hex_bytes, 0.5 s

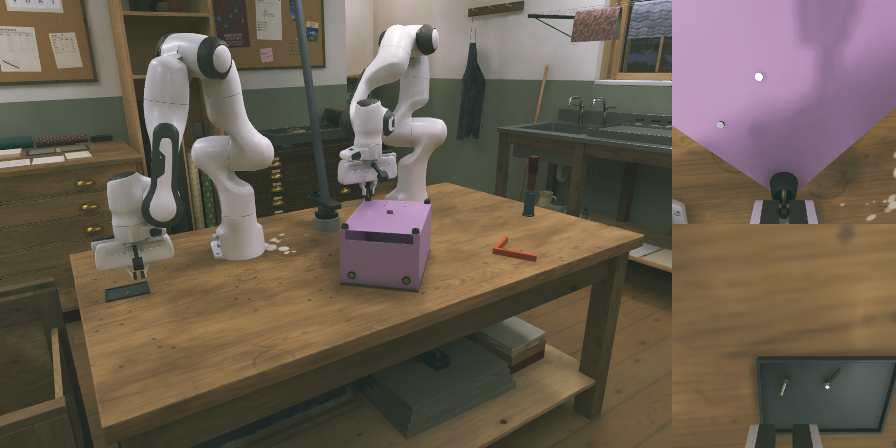R -567 542 1231, -1 100 0, -90 -1 -44, 11. L 93 394 1515, 0 100 0, -91 0 -42, 6. Camera 592, -1 32 95, 100 3 0

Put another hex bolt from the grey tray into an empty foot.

800800800800800800DD77EE805835800800800FFF
